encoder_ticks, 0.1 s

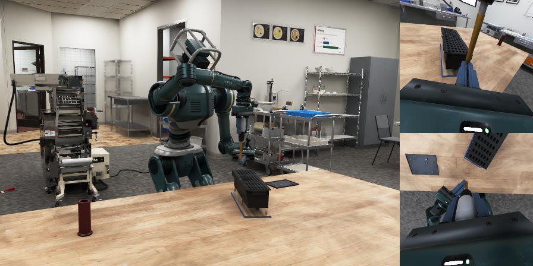R joints 114 19 -105 101 112 -80 77, 408 -26 280, -1 -1 -100, 0 -100 1, 35. L joints -6 14 -24 114 68 -38 124, 402 -18 124, 49 -85 -16, -87 -50 0, 2. Torso joints 401. Base. Camera 1454 -1353 502, -70 70 -14, 71 71 2
3346,2259,857,3194,3319,1136,2927,35,1977,2211,1771,3345,2817,1617,3457,2,401,0,0,2048

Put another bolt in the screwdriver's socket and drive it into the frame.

3340,2261,854,3197,3316,1142,2927,0,1972,2214,1767,3311,2962,1662,3316,4,401,0,0,2048
